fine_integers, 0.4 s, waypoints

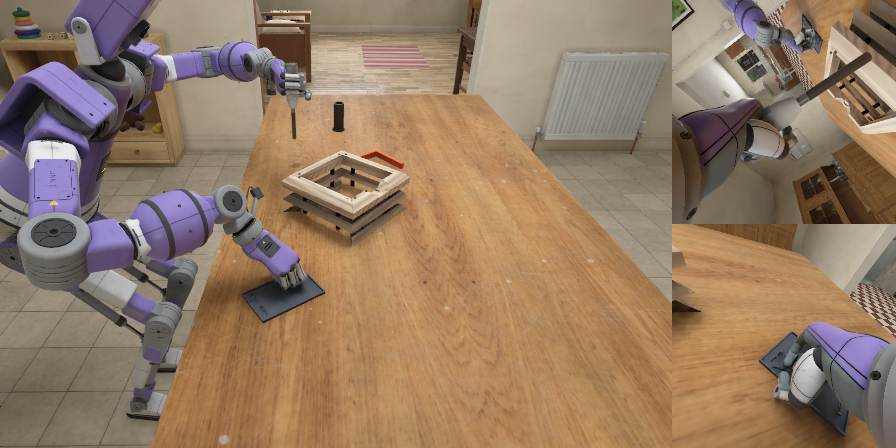R 521 -288 1, 12 24 -96, 80 -59 -5, 3, tips 18 34 106, 18 61 108, 7 44 74, -10 40 66. L 578 122 295, 97 -24 -6, 24 97 4, 0, tips 35 -63 103, 20 -37 68, 5 -36 68, -9 -33 63. Base. Camera 606 -1022 638, 2 83 -56, 100 -2 1
52134,-28842,135,-26468,-13272,-3179,332,1763,3397,10564,1792,6073,10829,666,4384,7445,-992,3988,6574,57844,12186,29542,2271,16222,-1564,0,3486,-6340,10298,1988,-3715,6849,510,-3621,6798,-917,-3273,6329,0,0,0

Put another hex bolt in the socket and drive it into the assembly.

52151,-28865,-109,-26470,-13282,-3165,0,1762,3793,10651,1940,5196,10794,662,4393,7463,-991,3995,6561,57875,12157,29569,2274,16281,-1557,0,3392,-6546,10196,2100,-4490,5779,481,-4616,5798,-970,-4267,5227,0,0,0
